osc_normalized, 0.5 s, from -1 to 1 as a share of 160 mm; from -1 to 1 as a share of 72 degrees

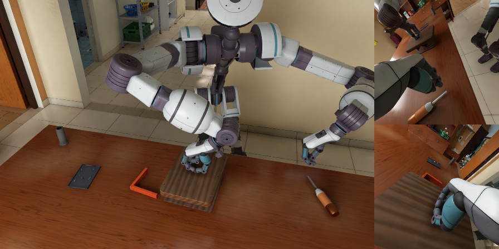R 581 -231 94, 0 -4 -100, -48 -88 3, 0, tips 25 45 134, 28 67 134, 9 56 79. L 600 265 110, 4 5 -100, 9 99 5, 0, tips 21 -71 145, 33 -56 152, 7 -53 148. Base. Camera 1517 -355 971, -82 8 -56, 11 99 -2

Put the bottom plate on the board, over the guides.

[0.020, 0.005, 0.006, 0.000, 0.000, 0.000, 1.00, -0.006, 0.009, -0.003, 0.002, 0.012, 0.010, 0.000, 0.000, 0.000, 0.000, 0.000, 0.000, 0.000, 0.000, 0.000, 1.00, 0.000, 0.015, 0.006, -0.003, -0.009, 0.003, 0.004, -0.007, 0.004, 0.000, 0.000, 0.000]
